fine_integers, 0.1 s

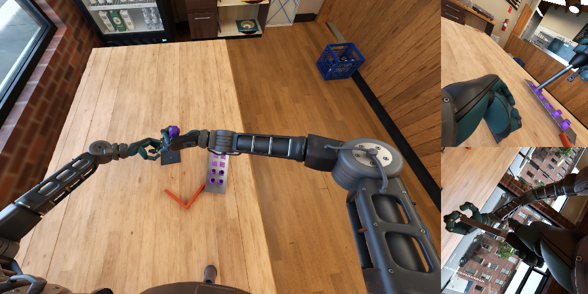R 472 241 248, 57 82 2, -82 56 13, 0, tips 65 96 79, 21 31 74, 5 27 65, -11 32 67. L 436 297 72, -25 -84 -48, -97 24 9, 2, tips 18 -34 106, 18 -59 108, 7 -43 73, -10 -40 65. Base. Head 7 66. Camera 220 8 703, 41 5 -91, 12 -99 0
47248,24081,24827,-6562,14752,8568,0,6497,9564,7896,2078,3087,7431,486,2725,6520,-1120,3193,6726,43600,29719,7178,13640,-16602,7126,204,1757,-3436,10613,1841,-5941,10759,657,-4340,7299,-981,-4048,6491,0,0,0,1225,11444

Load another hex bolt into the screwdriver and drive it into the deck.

47545,19264,23574,-7063,15530,7999,0,6442,9567,7944,2181,3210,6986,490,3008,6045,-1118,3388,6243,42191,28997,7205,15135,-18024,6301,257,1762,-3386,10625,1839,-5961,10756,654,-4377,7375,-982,-4030,6519,7,-14,-1,1218,11443
